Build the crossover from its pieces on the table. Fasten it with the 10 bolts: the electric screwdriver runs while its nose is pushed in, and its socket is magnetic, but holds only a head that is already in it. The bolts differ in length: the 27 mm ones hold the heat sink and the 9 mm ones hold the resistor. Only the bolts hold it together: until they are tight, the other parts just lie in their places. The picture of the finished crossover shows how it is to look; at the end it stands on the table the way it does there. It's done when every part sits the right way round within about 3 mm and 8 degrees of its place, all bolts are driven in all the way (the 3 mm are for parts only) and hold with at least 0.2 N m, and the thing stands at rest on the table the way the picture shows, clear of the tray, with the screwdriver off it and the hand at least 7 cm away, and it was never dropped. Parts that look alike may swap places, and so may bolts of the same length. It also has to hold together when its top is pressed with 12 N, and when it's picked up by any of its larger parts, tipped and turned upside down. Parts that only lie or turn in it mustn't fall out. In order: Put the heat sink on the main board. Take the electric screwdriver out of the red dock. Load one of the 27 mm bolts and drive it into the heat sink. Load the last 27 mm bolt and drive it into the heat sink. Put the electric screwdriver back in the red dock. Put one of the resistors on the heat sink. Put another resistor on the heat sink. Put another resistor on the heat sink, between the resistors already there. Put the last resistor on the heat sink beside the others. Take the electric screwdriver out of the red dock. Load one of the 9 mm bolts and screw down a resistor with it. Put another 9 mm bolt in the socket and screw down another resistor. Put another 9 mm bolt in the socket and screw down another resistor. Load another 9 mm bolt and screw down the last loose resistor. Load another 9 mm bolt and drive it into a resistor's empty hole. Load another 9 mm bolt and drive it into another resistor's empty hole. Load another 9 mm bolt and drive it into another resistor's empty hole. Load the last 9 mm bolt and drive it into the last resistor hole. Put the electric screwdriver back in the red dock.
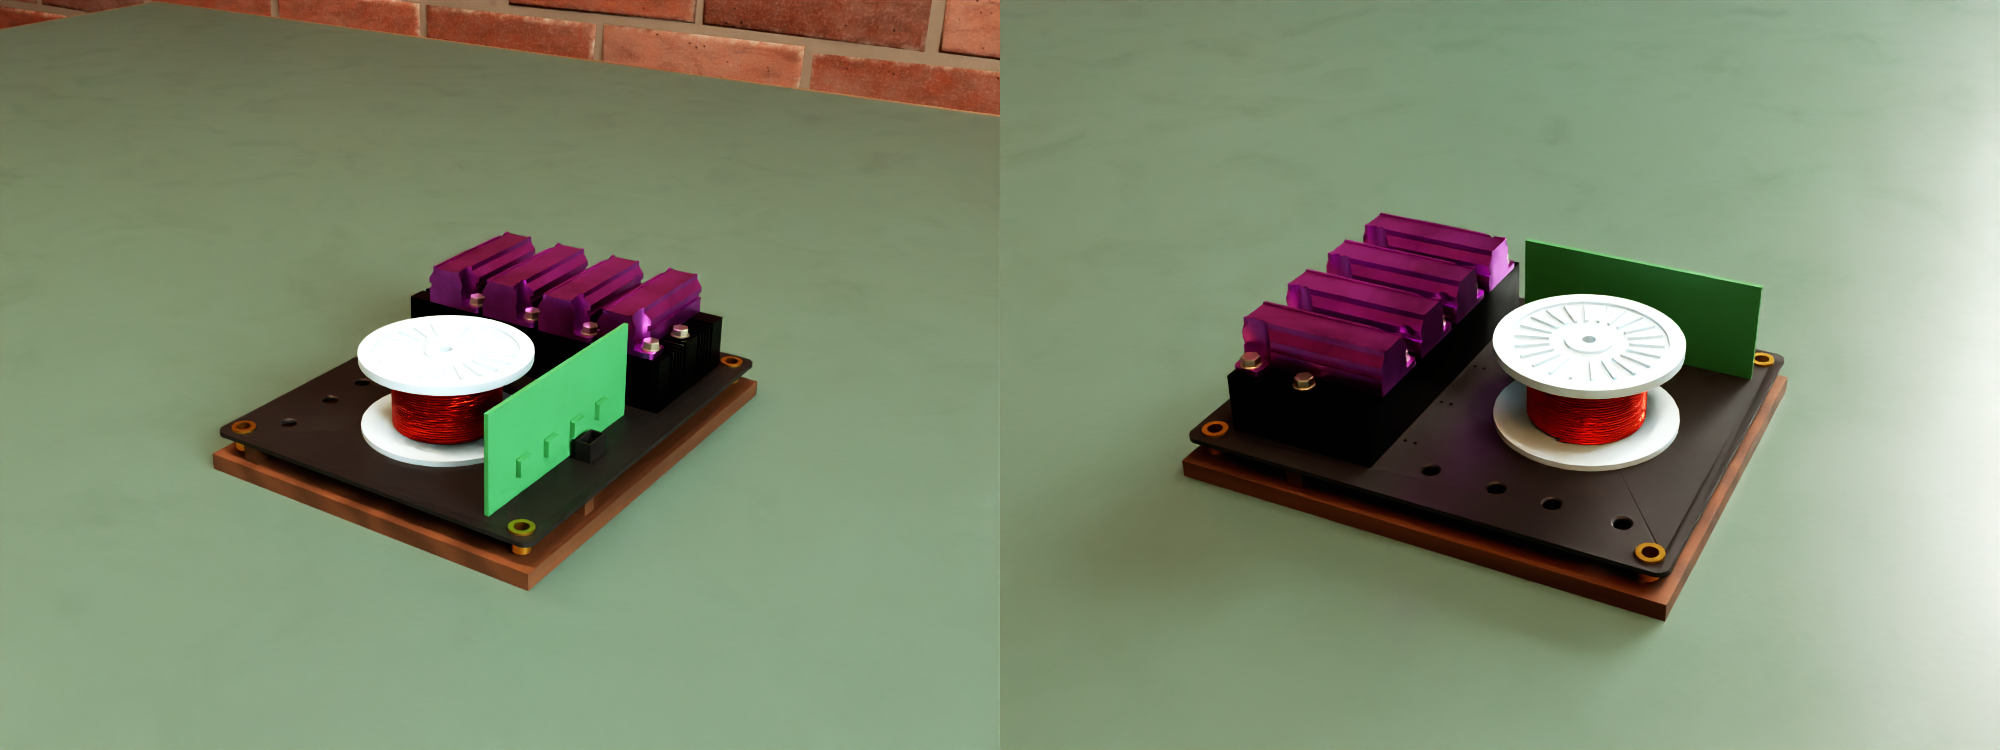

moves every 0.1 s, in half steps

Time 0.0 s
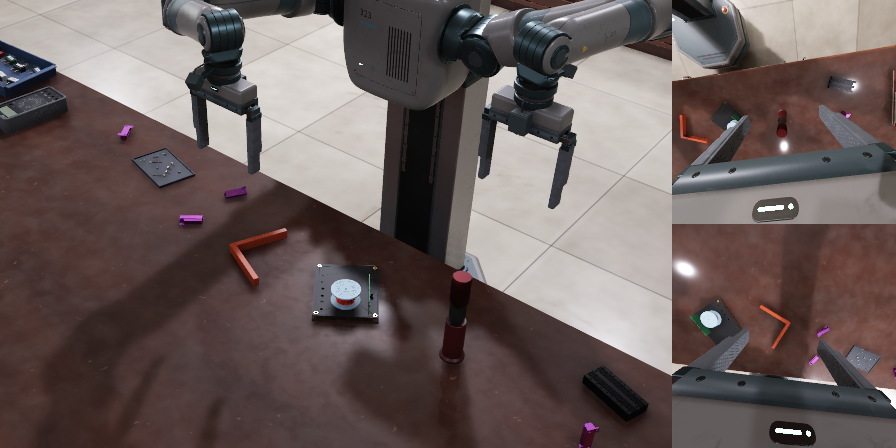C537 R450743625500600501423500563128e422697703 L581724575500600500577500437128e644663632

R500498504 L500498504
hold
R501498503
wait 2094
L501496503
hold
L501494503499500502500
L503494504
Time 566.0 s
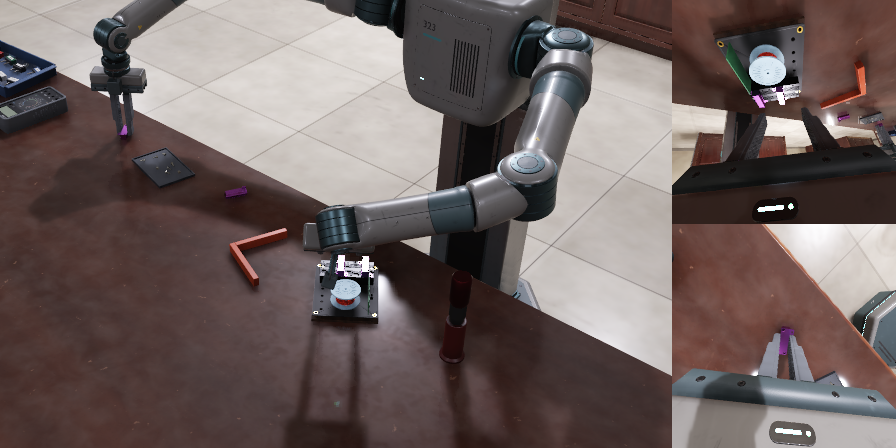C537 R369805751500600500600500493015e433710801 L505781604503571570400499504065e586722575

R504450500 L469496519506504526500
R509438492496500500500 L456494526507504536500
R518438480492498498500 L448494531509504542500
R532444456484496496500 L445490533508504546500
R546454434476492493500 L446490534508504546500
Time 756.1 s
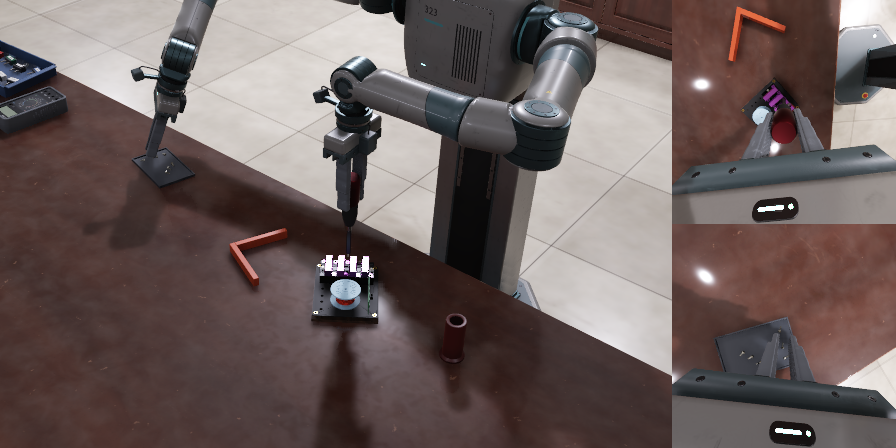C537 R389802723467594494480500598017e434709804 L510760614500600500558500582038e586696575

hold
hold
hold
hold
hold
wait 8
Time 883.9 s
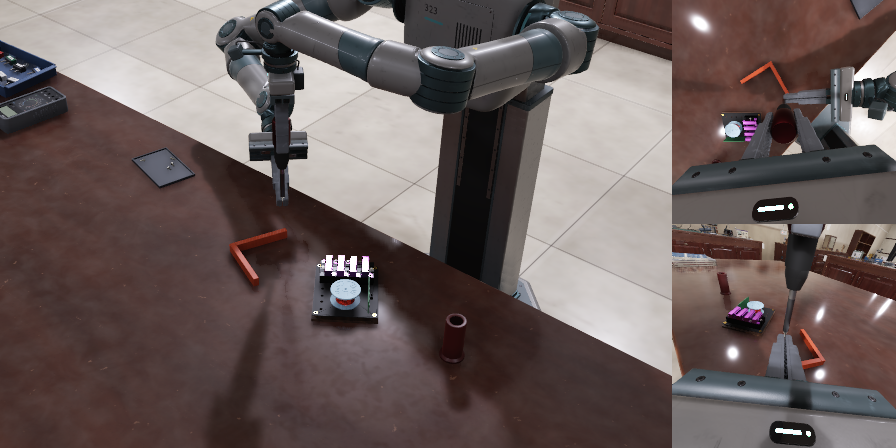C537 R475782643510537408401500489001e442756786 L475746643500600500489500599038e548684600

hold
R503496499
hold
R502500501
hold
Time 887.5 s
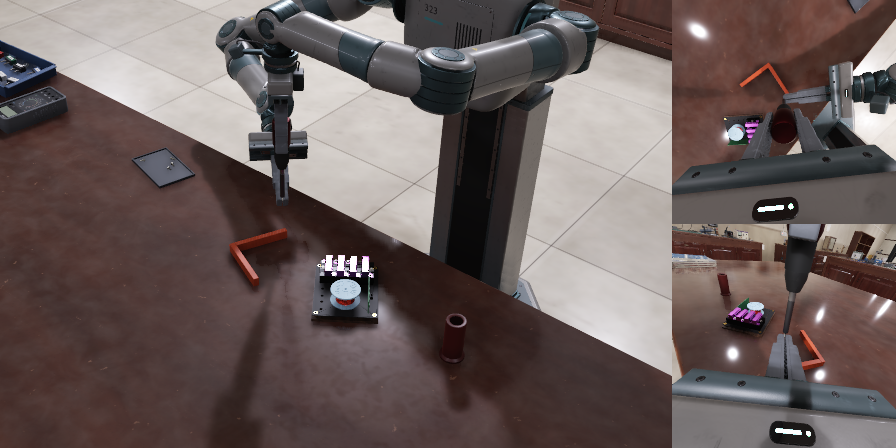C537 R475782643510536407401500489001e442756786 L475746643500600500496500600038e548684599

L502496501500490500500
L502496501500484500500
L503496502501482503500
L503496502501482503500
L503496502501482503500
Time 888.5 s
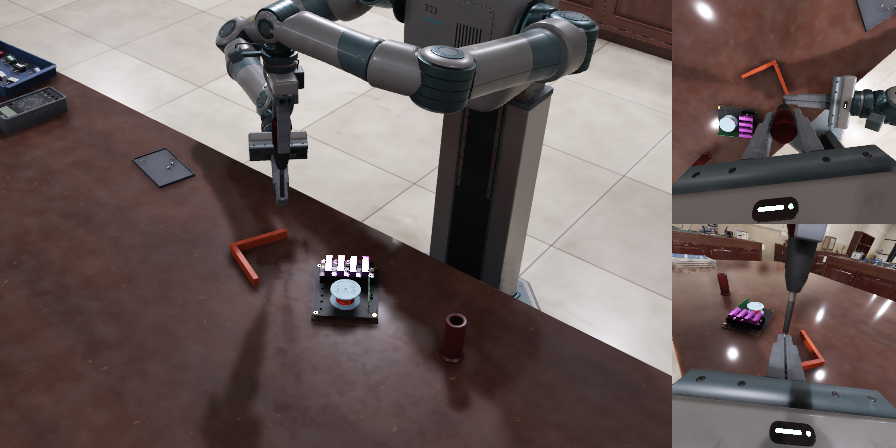C537 R475782643510536407401500489001e442756786 L475746643500600500477500597038e548683600

hold
hold
hold
hold
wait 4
L504496500501500503500
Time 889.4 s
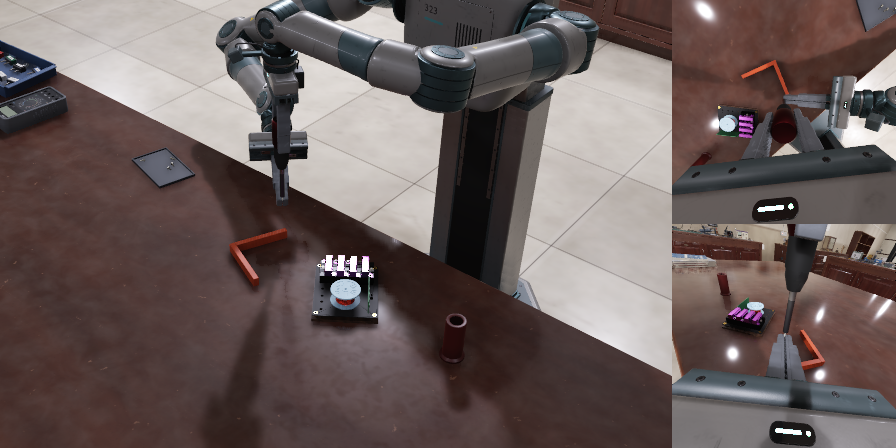C537 R475782643510536407401500489001e442756786 L475746643500600500477500597038e548683600

hold
hold
L502496501
hold
hold
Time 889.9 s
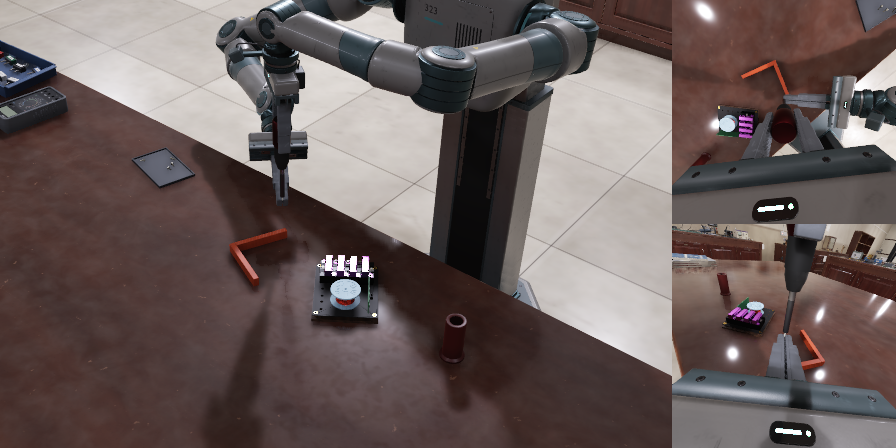C537 R475782643510536407401500489001e442756786 L475746643500600500477500597038e548683599

hold
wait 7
R502500501
R502502501
hold
hold
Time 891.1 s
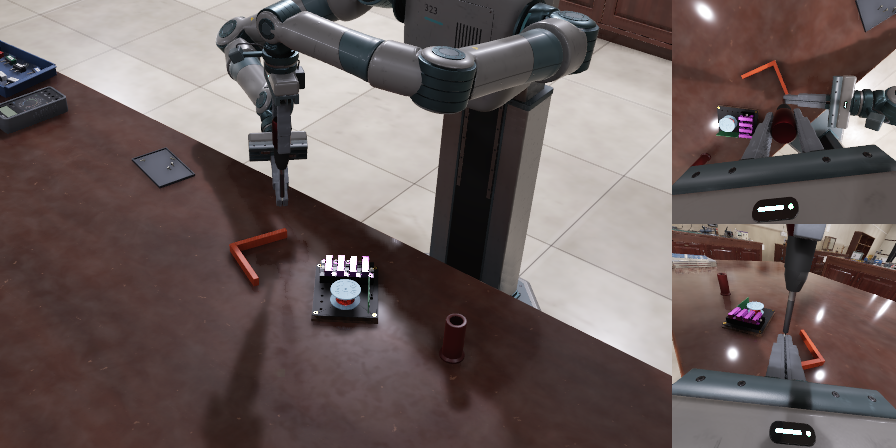C537 R475782643510536407401500489001e442756787 L475746643500600500477500597038e548684599

hold
hold
hold
hold
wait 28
R504500500500500500517
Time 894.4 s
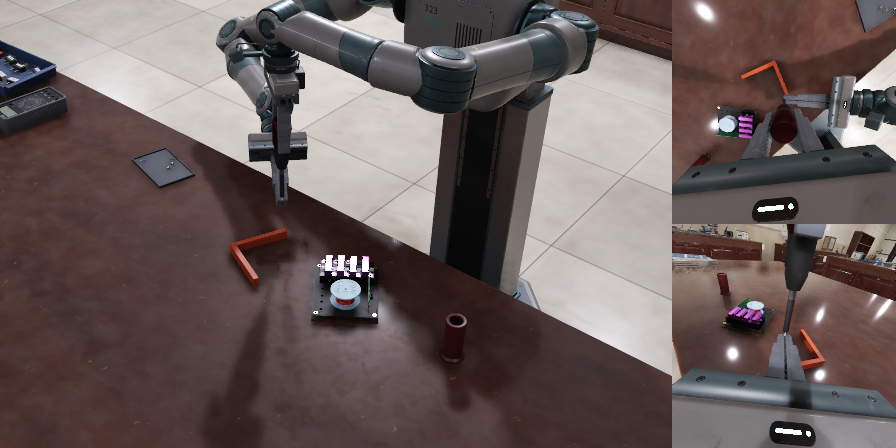C537 R475782643510536407401500489001e442756787 L475746643500600500477500597038e548684599

hold
hold
R502496501
hold
hold
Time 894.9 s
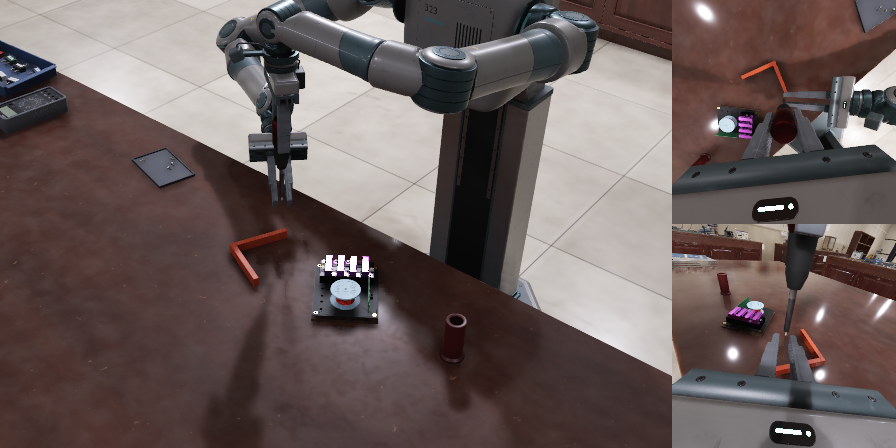C537 R475782643510536407401500489018e442756787 L475746643499600500477500597038e548684599

hold
R502498505 L505494496
R499498513e500500512 L507494488
R495496525501502498500e505500524 L513494473
R487496532503506495500 L524500458
R473498535506514490500 L541506440
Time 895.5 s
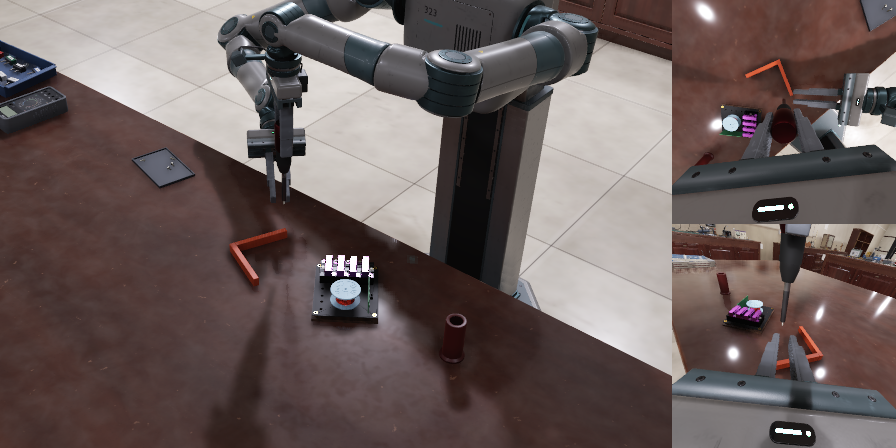C537 R473782647509537408400502491018e443756790 L477746638499600500477500597038e551684597

R459500532509520484500 L560518426
R445502524512528479500 L575528416
R437500515514534476500 L582534411501500498500
R431500509515536474500 L578538415
R427500507515538474500 L570540425e574524454
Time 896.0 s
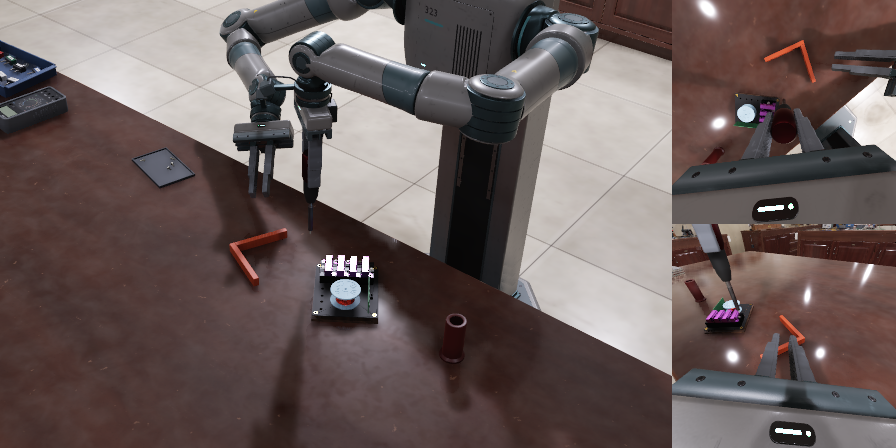C537 R460783651496545411403518513018e444754795 L492753620499600500477499597038e567689584

R427500507515538474500e491496483 L554538445
R426502509516538472500 L537532463498500499500
R428500510516538472500 L519522483
R428502510516538472500 L508516493
R430500511515538474500
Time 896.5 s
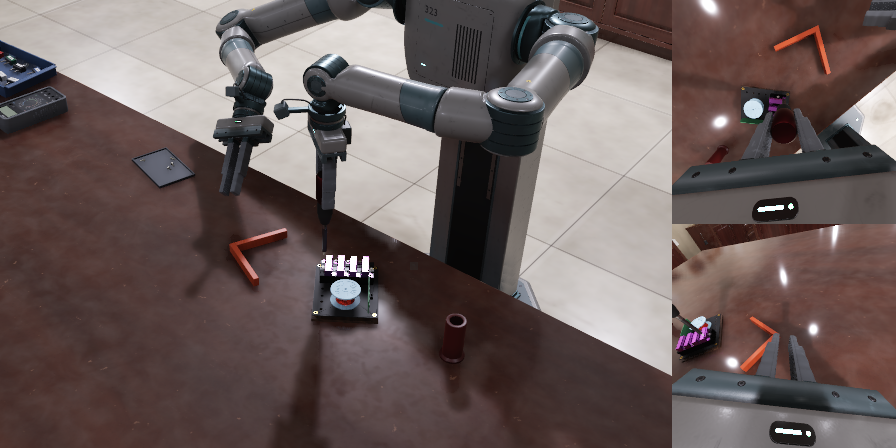C537 R444784653483557420416534542018e442752791 L497760614500600500477500597038e575692580

R431500512515538474500
R431498512515538474500
R431498512516538472500
R430498514516538472500
R432500515516538472500
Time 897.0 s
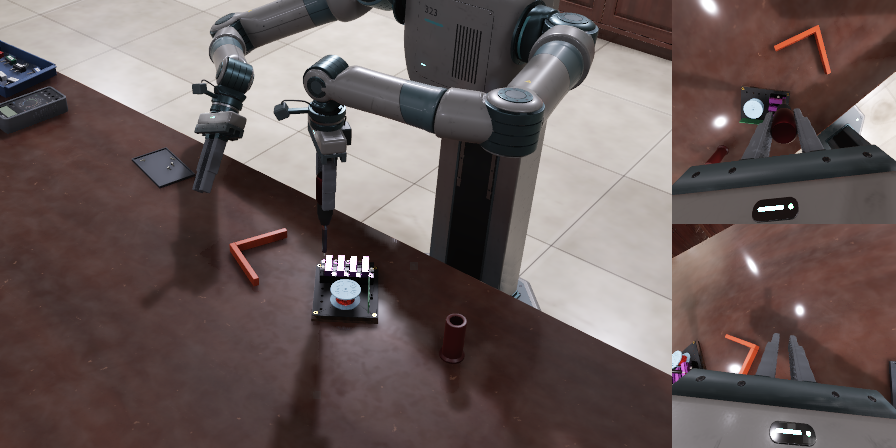C537 R428784656475570433440543567018e439751785 L498760614500600500477500597038e575692580

R438502520516536472500
R446504527515536474500
R457506540515538474500
R464510551515538474500
R472514562516538472500
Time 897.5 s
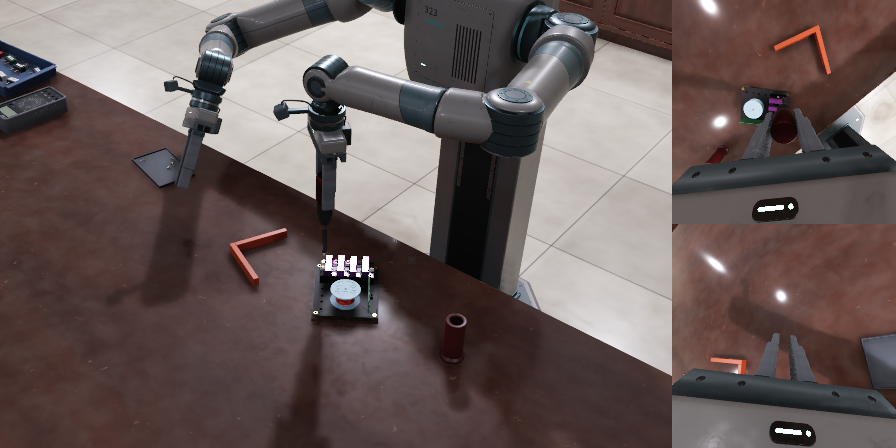C537 R417786663474582448470544585018e436749781 L497760614500600500477500597038e575692580

R477514570516538472500
R481514570516538472500
R484512569516538472500
R484512569516536472500
R484510569516536472500
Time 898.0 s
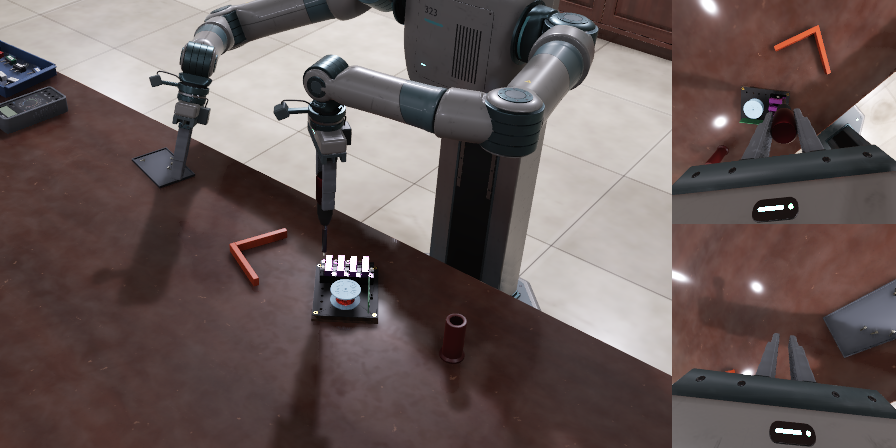C537 R413789678481592465504537593018e435745784 L497760614500600500477500597038e575692580

R486510570516536472500
R486510570516538472500
R486510570516538472500
R484510569517538473500e500496504
R482510568517536473500
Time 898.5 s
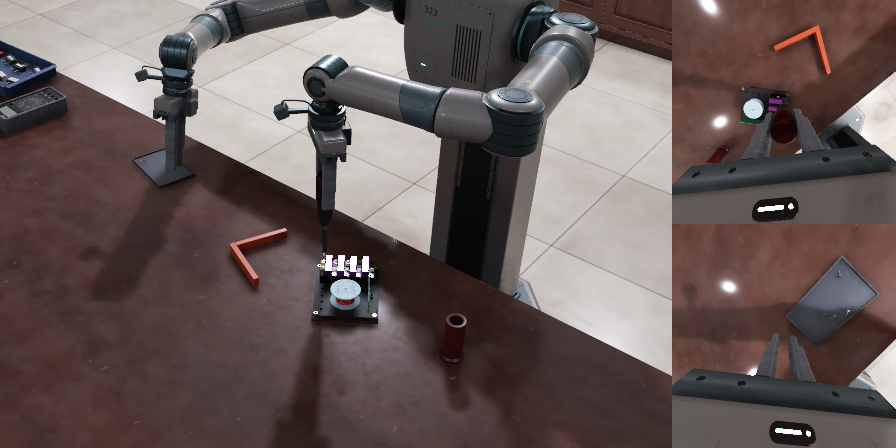C537 R409792693493598479536522591018e435742788 L497760614500600500477500597038e575692580

R486512566516536472500
R487514564515536474500
R489514560514534476500
R491518552512530479500
R494524543510524483500
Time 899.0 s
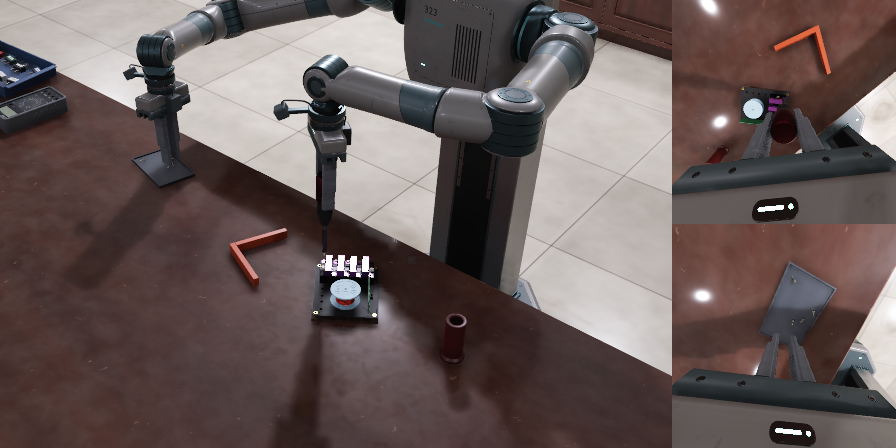C537 R406796705508599489560504580018e435740790 L497760614500600500477500597038e576692580

R498530529
R500532516505508496500
R501528507
R501522503
R502512501500500500500
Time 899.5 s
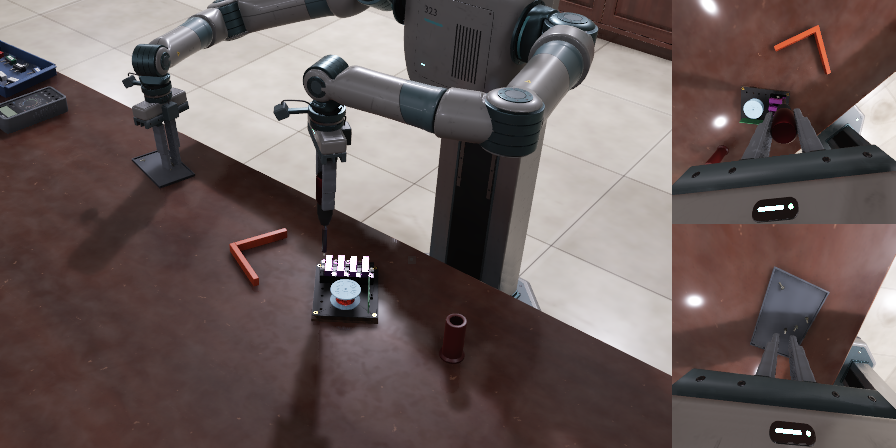C537 R405802708511599492564500577018e436742790 L497760614500600500477500597038e576692580

hold
hold
hold
hold
hold
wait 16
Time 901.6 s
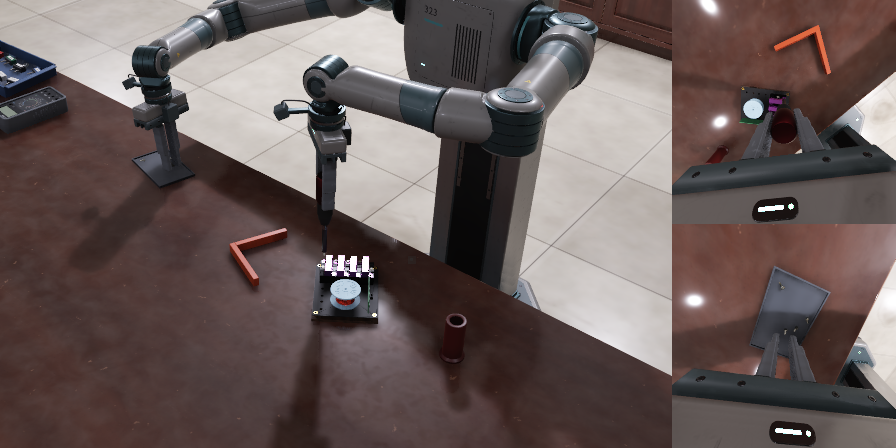C537 R405803708511599491564500577018e436742790 L497760614500600500477500597038e576692580

hold
hold
hold
hold
hold
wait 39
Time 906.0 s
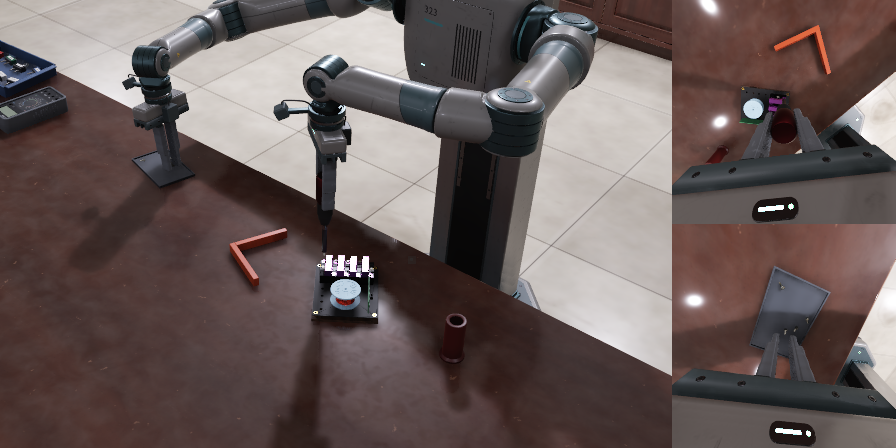C537 R405803708511599491564500577018e436742790 L497760614500600500477500597038e576692580

hold
hold
hold
hold
hold
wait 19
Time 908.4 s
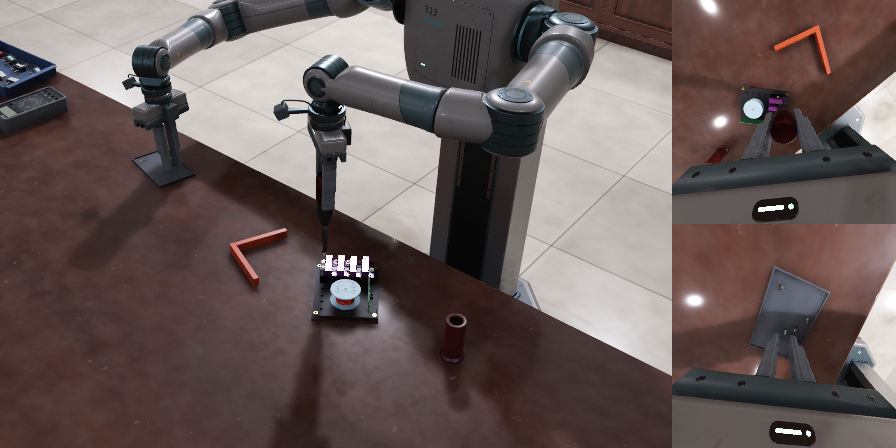C537 R405803708511599491564500577018e436742790 L497760614500600500477500597038e576692580

hold
hold
hold
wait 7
R502496501500500500491 L503498502
R502498501 L502502501
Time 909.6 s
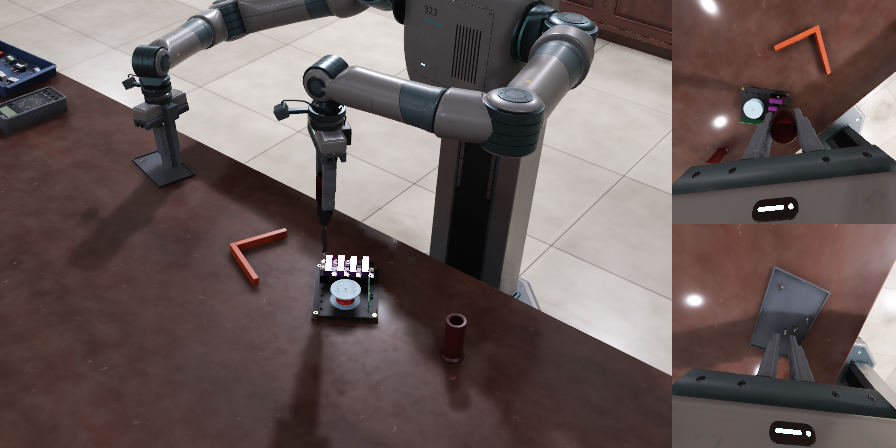C537 R405803708511599491564500577008e436742790 L497760614500600500477500597038e576692580

L501508503
L501514503
R502502501 L503516504
R503506502 L503512502
R504510500 L503506502
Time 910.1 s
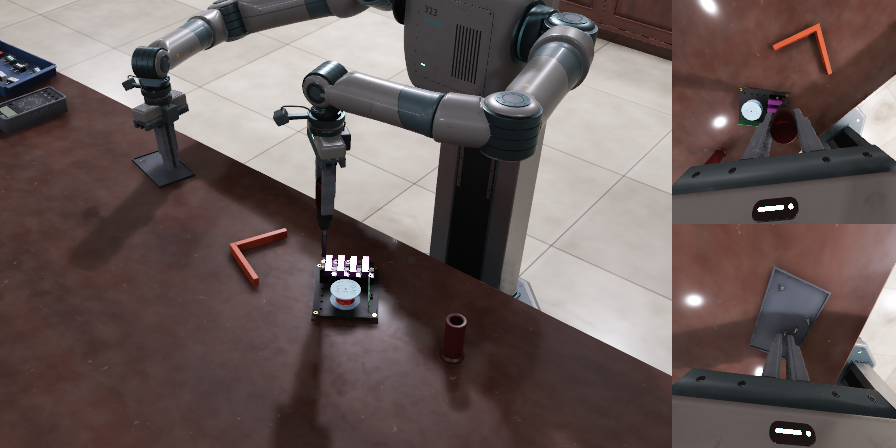C537 R405804708511599491564500577008e436742790 L497763614500600500477500597038e575694580

R504512500 L502502501
R504510500 L502500501
R503506502 L503500499
L504500500
hold
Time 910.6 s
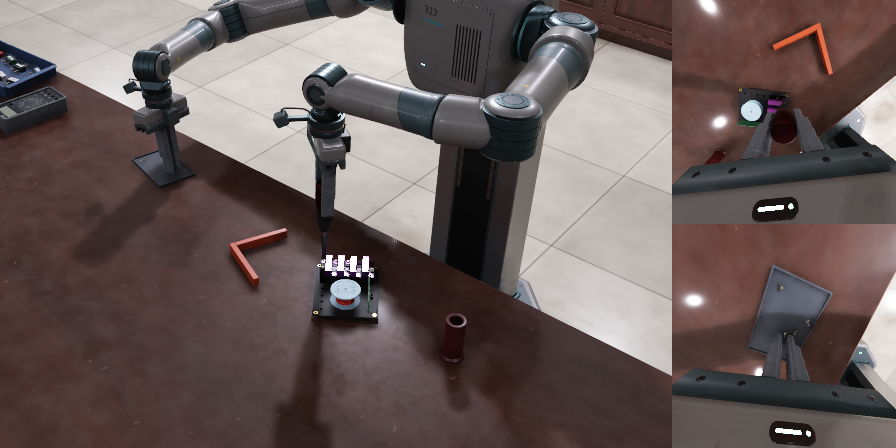C537 R405806708511599491564500577008e436743790 L497764614500600500477500597038e575695580

hold
hold
R502498501500500500492
hold
L502498501
hold
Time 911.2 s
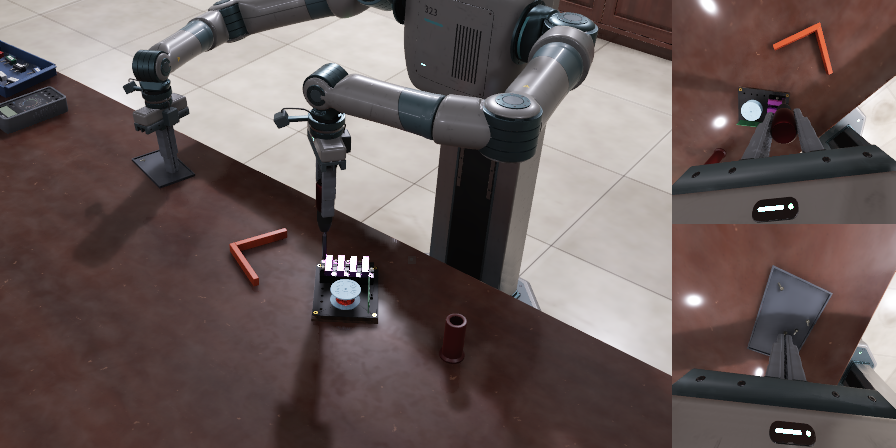C537 R405806708511599491564500577001e436743790 L497764614500600500477500597038e575695579

hold
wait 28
R504496500
R504490500 L503500499
R503482499 L504506500
R500468500499498502500 L503512502
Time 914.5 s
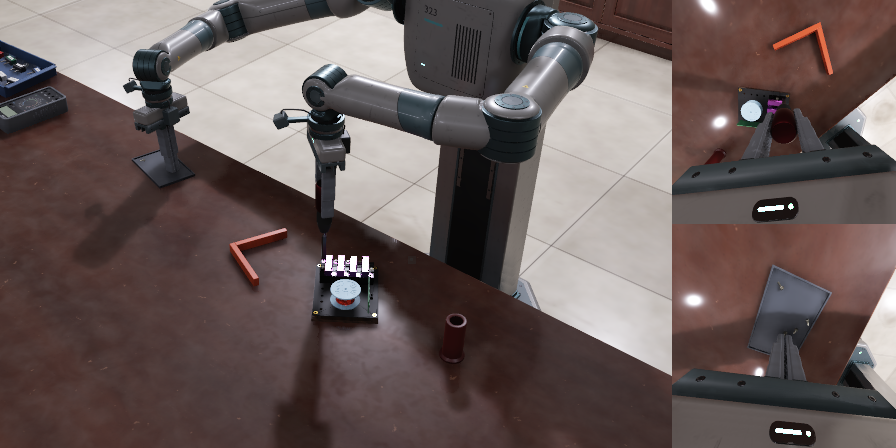C537 R405805708511599491564500577001e436742790 L497765614500600500477500597038e575696579

R502460497498496503500 L503512502
R505456487496492507500 L502510501
R508458474494486510500
R509466459491478516500 L502508501
R512474447489472519500
